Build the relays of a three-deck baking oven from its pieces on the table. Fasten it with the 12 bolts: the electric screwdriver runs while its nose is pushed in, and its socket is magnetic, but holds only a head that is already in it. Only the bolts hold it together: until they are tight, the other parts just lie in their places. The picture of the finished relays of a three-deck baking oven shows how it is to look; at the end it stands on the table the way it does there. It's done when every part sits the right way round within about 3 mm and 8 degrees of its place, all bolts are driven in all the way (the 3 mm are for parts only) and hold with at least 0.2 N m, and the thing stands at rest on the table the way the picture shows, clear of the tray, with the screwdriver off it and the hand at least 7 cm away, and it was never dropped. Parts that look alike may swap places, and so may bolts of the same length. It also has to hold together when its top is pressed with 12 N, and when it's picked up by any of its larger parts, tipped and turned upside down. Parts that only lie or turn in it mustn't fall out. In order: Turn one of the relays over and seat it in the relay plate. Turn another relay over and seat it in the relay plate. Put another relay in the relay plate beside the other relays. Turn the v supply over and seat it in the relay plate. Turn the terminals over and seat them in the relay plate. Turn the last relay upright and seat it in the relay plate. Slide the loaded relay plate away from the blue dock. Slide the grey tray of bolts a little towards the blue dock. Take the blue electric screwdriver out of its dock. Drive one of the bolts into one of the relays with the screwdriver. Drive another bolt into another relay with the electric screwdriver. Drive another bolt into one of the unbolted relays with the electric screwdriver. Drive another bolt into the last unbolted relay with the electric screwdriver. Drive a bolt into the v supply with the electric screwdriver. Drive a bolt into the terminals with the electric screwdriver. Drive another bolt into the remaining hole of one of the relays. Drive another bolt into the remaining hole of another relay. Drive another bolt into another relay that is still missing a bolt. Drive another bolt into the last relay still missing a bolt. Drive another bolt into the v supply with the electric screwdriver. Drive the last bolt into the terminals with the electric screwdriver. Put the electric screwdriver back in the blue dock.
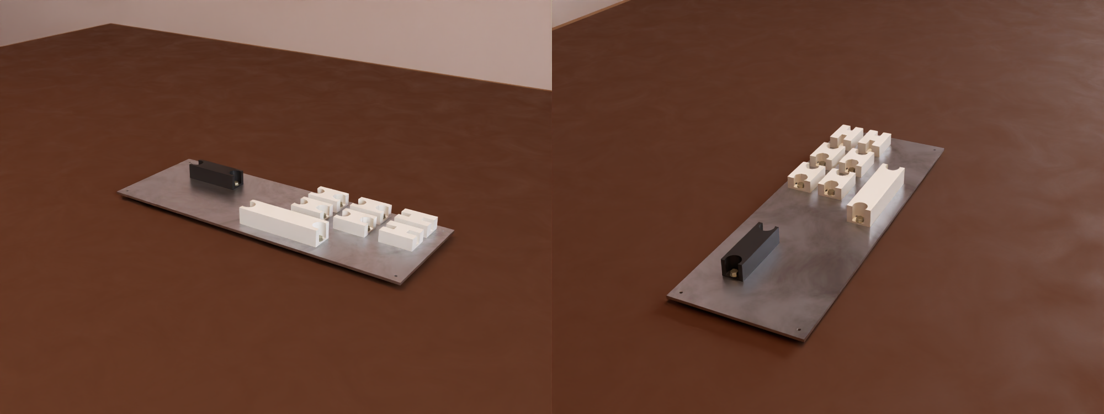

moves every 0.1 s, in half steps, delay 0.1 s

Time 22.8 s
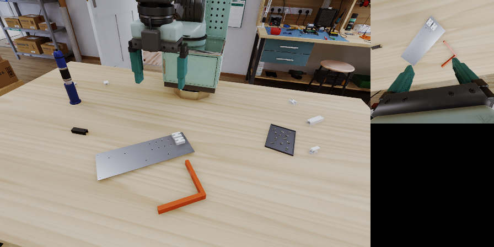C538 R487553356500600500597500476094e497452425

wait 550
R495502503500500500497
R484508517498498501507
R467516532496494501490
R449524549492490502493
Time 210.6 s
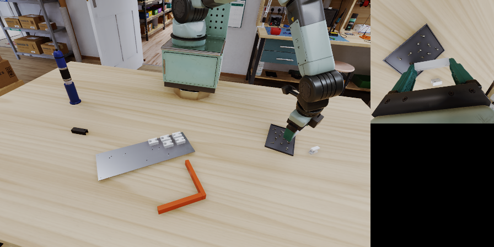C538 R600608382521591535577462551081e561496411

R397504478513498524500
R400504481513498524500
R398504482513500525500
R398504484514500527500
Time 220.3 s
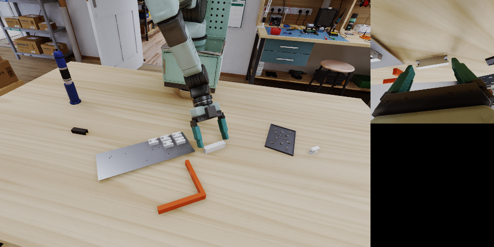C538 R529616372528577443590500544092e479497396

R500512500
R500508500
hold
hold
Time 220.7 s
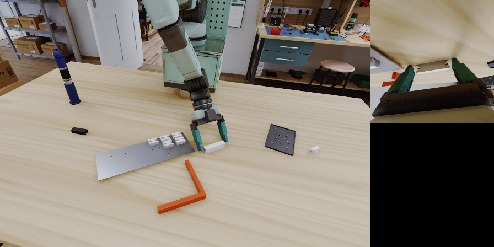C538 R529619372528577443590500544092e479500395

R500498500500500500476
hold
hold
hold
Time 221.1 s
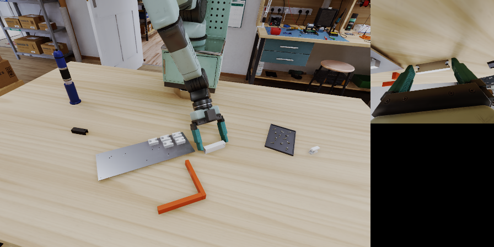C538 R529619372528577443590500544084e479500395

hold
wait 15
R500490500
R500464500
R493446498505500503500
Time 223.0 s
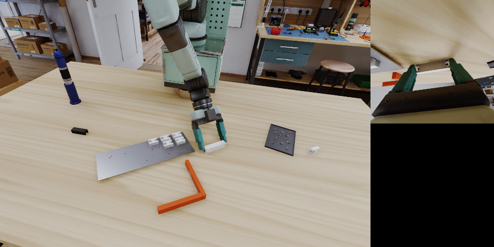C538 R529618372528577443590500544080e479499395

R480448495515500508500
R471460493524500512500
R464478491531500515500
R462494489535502515500
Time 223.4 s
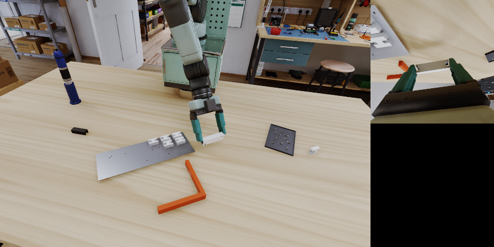C538 R525608371524584450590501544080e483482402

R461498488536502517500
R462500489533502516500
R462500489533500516500
R460500488536500517500
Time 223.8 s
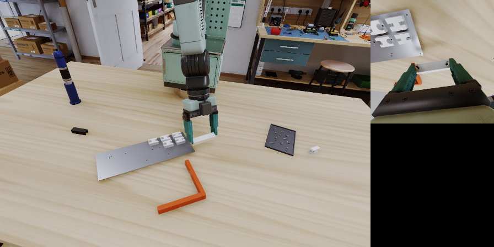C538 R517607369513596473590500543080e496473405

R461498488536502517500
R462498489534502518500
R460500490534500518500
R460502490533500516500
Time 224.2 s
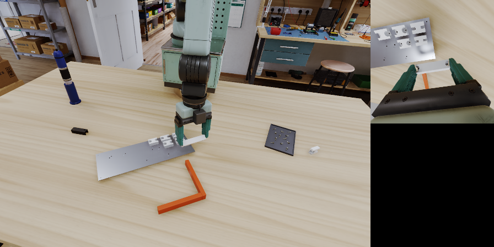C538 R509606366501600499591500542080e513475403

R460500490535502515500
R462500489536502517500
R461502488536500517500
R460502490533500516500
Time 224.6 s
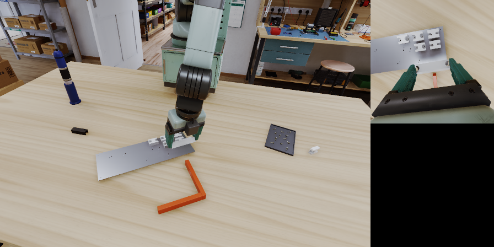C538 R501606363489596525591500541080e520485398

R460502490533500516500
R462502489533500516500
R460502490535502515500
R460504490535502514500
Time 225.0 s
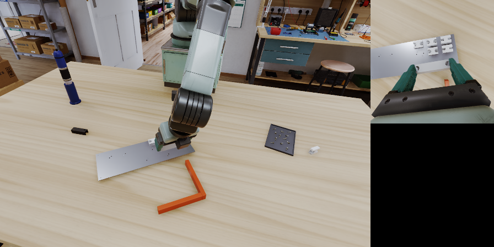C538 R492606361478585548591500541080e520502391

R462508489533500514500
R466518490528500513500
R480532495519500509500
R489536499509500504500
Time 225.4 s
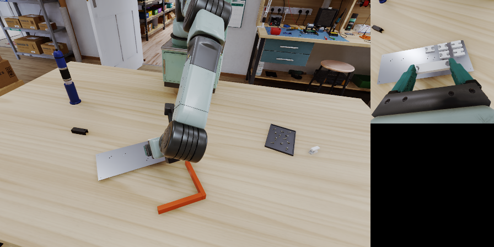C538 R484608358470568567591500541080e514525387

R496520501504500501500
R498506501
hold
hold
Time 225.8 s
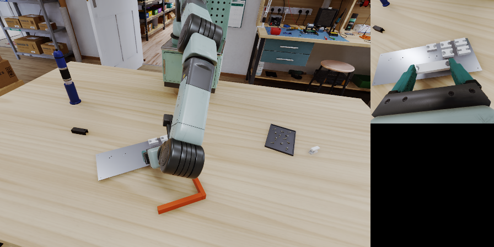C538 R483612358469564570591500541080e511535387

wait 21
R500502500
R498504501
R496508501
R496508501500502500500
